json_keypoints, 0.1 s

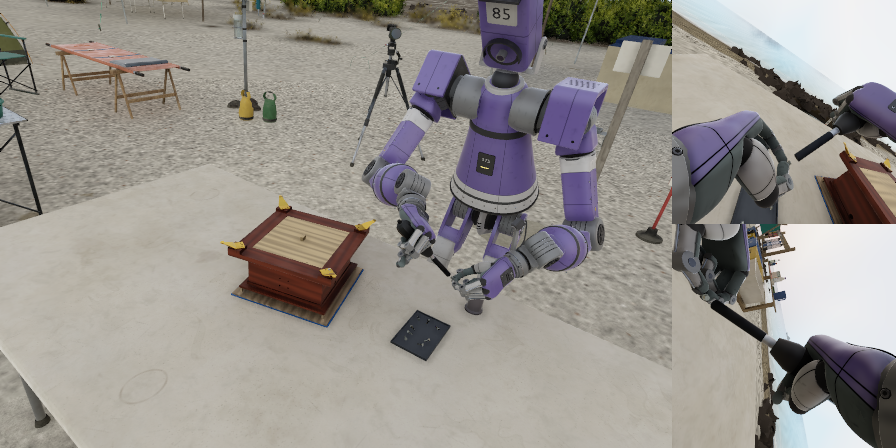R 610 44 235, 77 -5 -64, 35 87 35, 0, tips 12 50 118, 20 32 117, 6 41 73, -10 38 71. L 496 122 168, 26 -86 -43, -95 -32 7, 0, tips 18 -39 106, 19 -52 108, 7 -44 68, -10 -41 61. Base. Camera 1339 376 763, -71 -50 -49, -61 79 7
{"right": {"points": [517.6, 49.1, 311.8, 606.0, 34.8, 231.3, 613.0, 52.2, 238.3], "thumb": [11.7, 50.0, 118.0], "index": [20.2, 32.1, 117.0], "middle": [5.9, 41.0, 73.2], "ring": [-9.8, 38.1, 70.7]}, "left": {"points": [465.1, 225.4, 219.9, 486.3, 118.6, 168.4, 505.2, 124.9, 167.0], "thumb": [17.6, -39.4, 106.2], "index": [19.0, -52.0, 108.1], "middle": [6.6, -44.2, 68.2], "ring": [-10.1, -41.1, 60.8]}, "base": [0.0, 0.0, 0.000]}

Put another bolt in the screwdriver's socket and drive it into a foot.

{"right": {"points": [517.6, 49.0, 312.9, 605.6, 34.9, 232.0, 612.6, 52.3, 239.0], "thumb": [28.5, 69.7, 106.3], "index": [22.1, 22.2, 110.3], "middle": [6.0, 42.1, 70.5], "ring": [-9.8, 39.2, 64.9]}, "left": {"points": [464.7, 223.7, 221.4, 486.2, 117.0, 169.9, 505.1, 123.3, 168.5], "thumb": [18.1, -41.4, 105.2], "index": [19.0, -49.2, 106.1], "middle": [6.5, -44.2, 68.1], "ring": [-10.2, -41.1, 60.7]}, "base": [0.1, -0.1, 0.000]}
